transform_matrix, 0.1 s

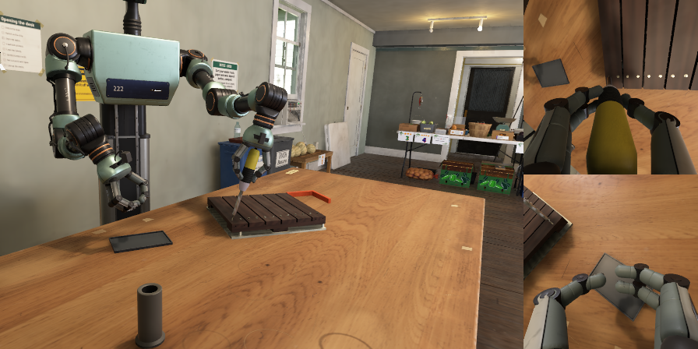R 608 -143 867, 41 46 -79, 53 -82 -21, 11, tips 0 -15 130, 12 14 130, -12 13 130. L 662 149 936, -8 -24 -97, 32 91 -25, 23, tips 0 21 145, 12 -18 146, -12 -20 146. Base. Camera 1544 -415 1168, -80 56 -21, 56 83 5
right matrix: 0.745 0.528 0.408 0.608 0.331 -0.823 0.461 -0.143 0.579 -0.209 -0.788 0.867; gripper: 0.011; thumb: 0.000 -0.015 0.130; index: 0.012 0.014 0.130; middle: -0.012 0.013 0.130
left matrix: -0.943 0.325 -0.077 0.662 0.334 0.911 -0.242 0.149 -0.008 -0.254 -0.967 0.936; gripper: 0.023; thumb: 0.000 0.021 0.145; index: 0.012 -0.018 0.146; middle: -0.012 -0.020 0.146
base: 0.000 0.000 0.000

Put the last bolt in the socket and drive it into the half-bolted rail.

right matrix: 0.745 0.528 0.408 0.608 0.331 -0.823 0.461 -0.143 0.579 -0.208 -0.788 0.867
left matrix: -0.944 0.322 -0.072 0.662 0.330 0.914 -0.237 0.152 -0.011 -0.248 -0.969 0.937; gripper: 0.008; thumb: 0.000 0.000 0.136; index: 0.012 -0.004 0.140; middle: -0.012 -0.004 0.140
